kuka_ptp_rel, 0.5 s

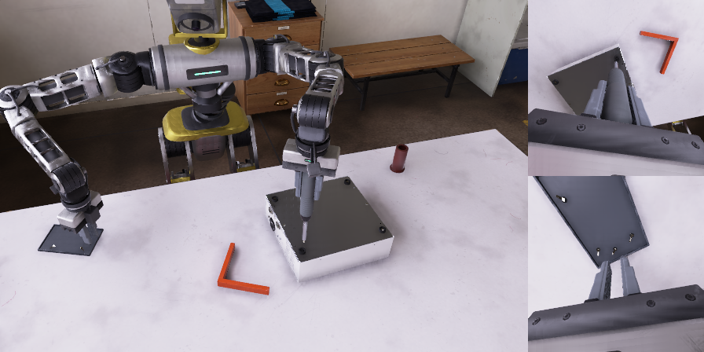R joints 67 80 -84 110 -100 76 157, 363 -384 800, 0 0 -100, -81 58 1, 16. L joints 106 12 -93 42 -80 102 0, 588 142 1040, 0 0 -100, -50 -86 0, 30. Torso joints 355. Base. Camera 1271 -139 1710, -74 19 -65, 25 97 0

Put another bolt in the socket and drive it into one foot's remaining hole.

R: PTP_REL {A1 -2.50, A2 2.08, A3 -1.15, A4 -0.60, A5 -0.79, A6 -3.67, A7 1.49}
L: PTP_REL {A1 -2.29, A2 0.22, A3 -0.46, A4 1.32, A5 -0.66, A6 -2.48, A7 0.84}
L: GRIP(0.0)
